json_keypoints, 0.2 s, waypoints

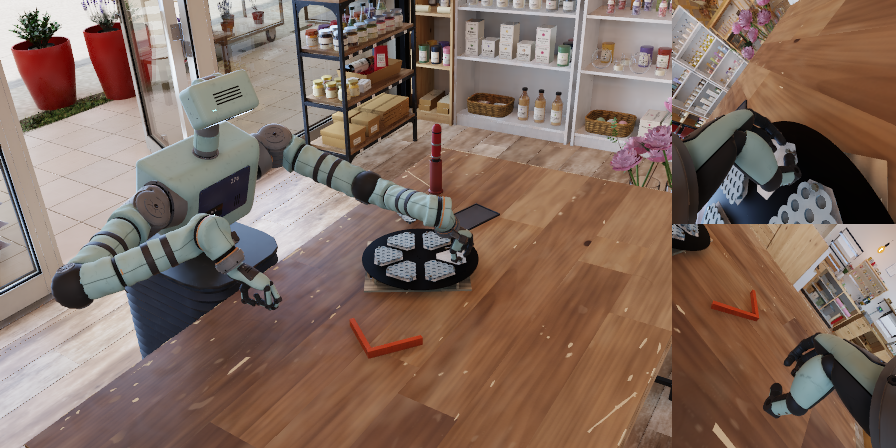R 504 -260 147, 0 0 -100, 98 18 0, 18, tips 14 18 91, 14 60 92, 5 36 62. L 698 287 38, -1 -3 -100, -10 -99 3, 7, tips 15 -25 90, 15 -53 91, 6 -37 62. Base. Camera 1402 -1101 1007, -55 68 -48, 80 59 -7
{"right": {"points": [503.8, -260.3, 267.1, 485.3, -263.3, 147.0, 522.6, -256.7, 147.1], "thumb": [13.8, 17.9, 90.7], "index": [14.1, 60.3, 91.8], "middle": [5.4, 36.5, 62.4]}, "left": {"points": [698.6, 290.5, 157.5, 696.3, 273.7, 37.9, 699.0, 300.7, 37.1], "thumb": [14.7, -25.4, 90.2], "index": [15.0, -53.5, 91.2], "middle": [5.6, -36.7, 61.9]}, "base": [0.0, 0.0, 0.000]}

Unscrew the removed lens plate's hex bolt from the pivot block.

{"right": {"points": [503.8, -260.4, 267.0, 485.2, -263.5, 146.9, 522.8, -256.8, 147.0], "thumb": [13.5, 17.6, 90.5], "index": [14.2, 60.4, 91.7], "middle": [5.4, 36.5, 62.5]}, "left": {"points": [699.2, 290.6, 157.7, 695.7, 274.0, 38.1, 700.3, 301.1, 37.3], "thumb": [14.8, -25.3, 90.2], "index": [15.0, -53.0, 91.1], "middle": [5.6, -36.8, 62.0]}, "base": [0.0, 0.1, 0.000]}
